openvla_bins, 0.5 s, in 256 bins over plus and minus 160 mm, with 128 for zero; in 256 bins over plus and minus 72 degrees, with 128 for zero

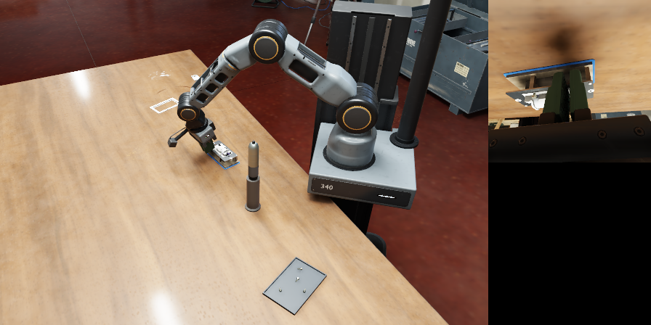R -124 -54 1524, 26 64 73, -59 -49 64, 6. Base. Camera 934, 0 -79 -61

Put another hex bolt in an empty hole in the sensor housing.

128 131 130 128 128 128 9 128 128 128
